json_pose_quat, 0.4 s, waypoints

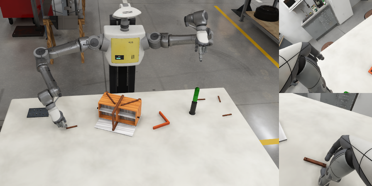R 581 -449 33, -17 39 -91, 97 20 -10, 10, tips 17 32 122, 18 71 123, 6 46 80, -11 43 71. L 529 417 503, 0 0 -100, -100 0 0, 73, tips 9 10 133, 16 -110 135, 6 -47 81, -11 -43 72. Base. Camera 1975 -214 1333, -78 15 -60, 15 99 5
{"right": {"position": [0.581, -0.449, 0.033], "rotation": [0.194, -0.624, -0.751, -0.095], "gripper": 0.010, "thumb": [0.017, 0.032, 0.122], "index": [0.018, 0.071, 0.123], "middle": [0.006, 0.046, 0.080], "ring": [-0.011, 0.043, 0.071]}, "left": {"position": [0.529, 0.417, 0.503], "rotation": [0.001, 0.708, -0.707, -0.002], "gripper": 0.073, "thumb": [0.009, 0.010, 0.133], "index": [0.016, -0.110, 0.135], "middle": [0.006, -0.047, 0.081], "ring": [-0.011, -0.043, 0.072]}, "base": [0.000, 0.000, 0.000]}

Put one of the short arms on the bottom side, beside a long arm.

{"right": {"position": [0.584, -0.417, 0.015], "rotation": [0.195, -0.624, -0.751, -0.095], "gripper": 0.002, "thumb": [0.017, 0.038, 0.120], "index": [0.019, 0.065, 0.121], "middle": [0.007, 0.046, 0.076], "ring": [-0.011, 0.043, 0.067]}, "left": {"position": [0.529, 0.418, 0.502], "rotation": [0.002, 0.708, -0.707, -0.001], "index": [0.016, -0.112, 0.135], "middle": [0.007, -0.047, 0.081]}}
